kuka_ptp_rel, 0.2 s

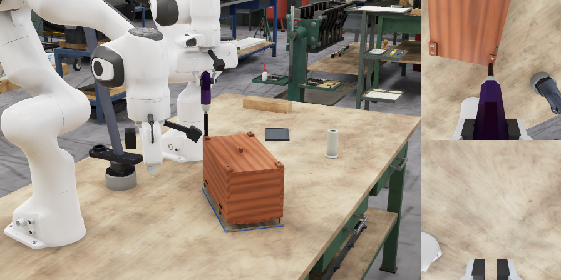R joints -3 -26 -11 149 -6 56 -47, 440 -460 300, 0 0 -100, 61 -79 0, 11. L joints 26 -44 23 152 17 71 -179, 262 97 353, -1 1 -100, -60 -80 0, 28. Camera 1131 -1455 757, -46 83 -32, 88 48 -1

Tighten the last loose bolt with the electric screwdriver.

L: GRIP(0.5)
